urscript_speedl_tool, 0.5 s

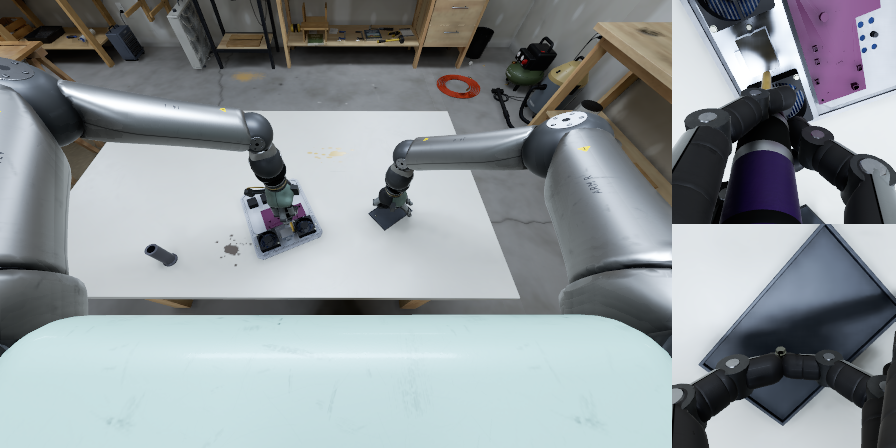R 199 712 477, 9 98 19, 99 -6 -11, 0, tips 0 -9 129, 23 84 143, 0 5 130, -23 79 145. L -154 610 397, 3 100 7, 0 -7 100, 24, tips 0 8 144, 23 -2 147, 0 -33 146, -23 10 140. Base. Head 0 60. Camera 750, 0 87 49, 100 0 0

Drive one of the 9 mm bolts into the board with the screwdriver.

speedl(in_tool([0.000, 0.000, 0.000, 0.00, 0.00, 0.00]), a=5) # right
rq_move(254) # right
set_thumb([0.000, 0.000, 0.000]) # right
set_index([0.000, 0.000, 0.000]) # right
set_middle([0.000, 0.000, 0.002]) # right
set_ring([0.000, 0.000, 0.000]) # right
speedl(in_tool([0.001, 0.003, -0.039, 0.00, 0.00, 0.00]), a=5) # left
rq_move(236) # left
set_thumb([0.000, 0.000, 0.000]) # left
set_index([0.000, 0.000, 0.000]) # left
set_middle([0.000, 0.000, 0.000]) # left
set_ring([0.000, 0.000, 0.000]) # left
set_base([0.000, 0.000, 0.000])
set_head([0.00, 0.00])
